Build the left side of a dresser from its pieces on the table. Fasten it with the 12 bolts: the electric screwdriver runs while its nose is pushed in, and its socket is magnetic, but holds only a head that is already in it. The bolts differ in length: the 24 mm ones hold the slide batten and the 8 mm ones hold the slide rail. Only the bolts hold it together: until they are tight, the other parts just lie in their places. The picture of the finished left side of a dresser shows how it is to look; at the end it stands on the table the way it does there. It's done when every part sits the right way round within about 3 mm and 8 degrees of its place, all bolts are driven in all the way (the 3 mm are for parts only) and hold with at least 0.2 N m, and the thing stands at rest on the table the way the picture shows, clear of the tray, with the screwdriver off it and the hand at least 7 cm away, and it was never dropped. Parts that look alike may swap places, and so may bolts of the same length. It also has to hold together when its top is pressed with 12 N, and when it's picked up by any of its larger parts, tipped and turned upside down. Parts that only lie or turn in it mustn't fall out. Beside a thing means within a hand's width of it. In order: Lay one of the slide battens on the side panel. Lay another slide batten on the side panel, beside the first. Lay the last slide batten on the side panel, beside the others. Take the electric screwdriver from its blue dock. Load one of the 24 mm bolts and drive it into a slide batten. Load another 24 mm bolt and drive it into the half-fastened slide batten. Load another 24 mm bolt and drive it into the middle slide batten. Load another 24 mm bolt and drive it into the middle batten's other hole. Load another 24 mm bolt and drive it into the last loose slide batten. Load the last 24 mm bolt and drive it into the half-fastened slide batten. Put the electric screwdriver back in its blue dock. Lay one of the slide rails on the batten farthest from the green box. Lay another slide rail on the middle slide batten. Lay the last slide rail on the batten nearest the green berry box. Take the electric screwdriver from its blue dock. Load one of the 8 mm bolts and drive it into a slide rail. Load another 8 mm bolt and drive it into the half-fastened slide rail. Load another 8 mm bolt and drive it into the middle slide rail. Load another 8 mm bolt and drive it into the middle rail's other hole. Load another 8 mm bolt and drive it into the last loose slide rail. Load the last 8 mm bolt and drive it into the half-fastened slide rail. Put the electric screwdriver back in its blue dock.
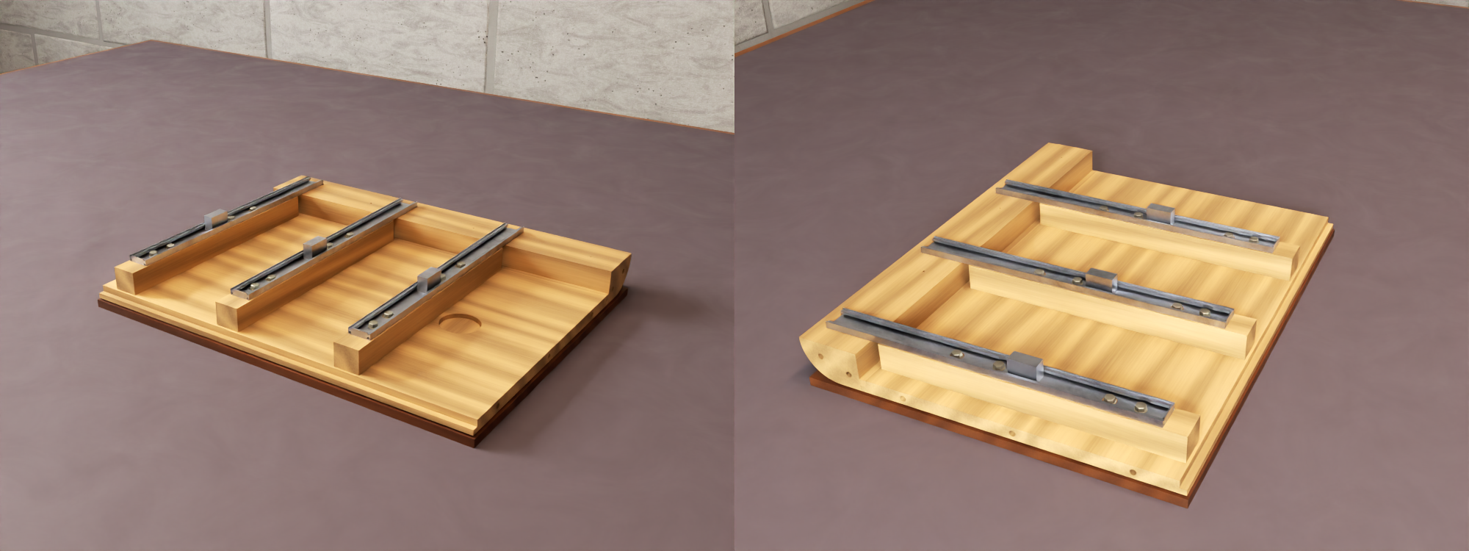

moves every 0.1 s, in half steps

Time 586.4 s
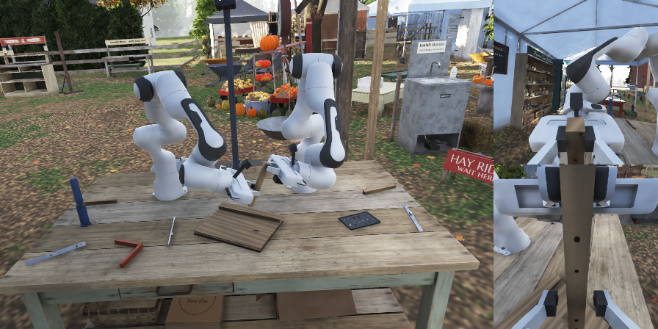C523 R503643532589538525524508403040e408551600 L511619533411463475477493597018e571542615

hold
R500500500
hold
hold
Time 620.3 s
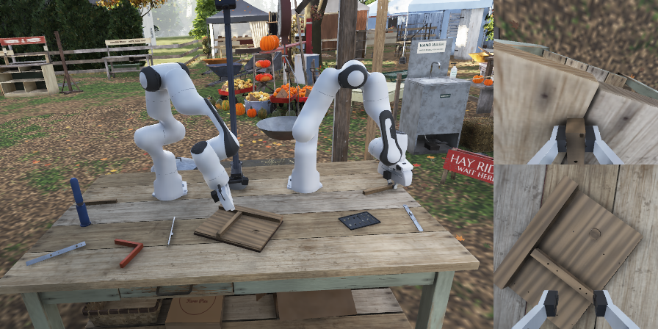C523 R477667548538592512512509401040e410544615 L677699634500600499534499406018e617554633

R515468492532550485500
R513468491534550486500
R515468494536548486500
R515468494538546486500
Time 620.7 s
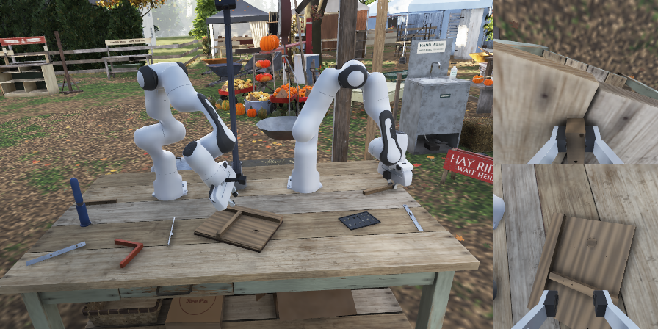C523 R481660547553583517477534409040e408543616 L677699634500600499534499406018e617554633

R513468493540544486500
R513468493542544487500
R515468494544542489500
R515468494546540489500
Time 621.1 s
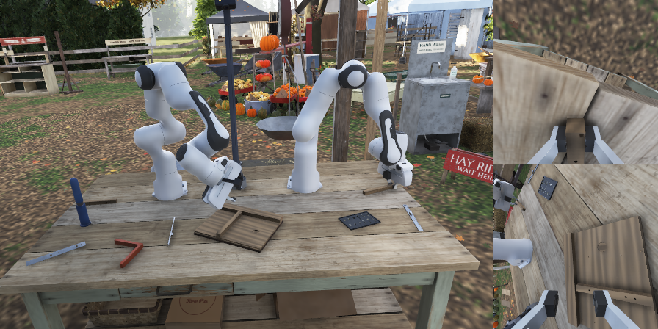C523 R484653545567572521454561436040e406543615 L678699634500600499534499406018e617554633

R513468493546538489500
R513468493548536489500
R513468493549534489500
R515468494551532490500
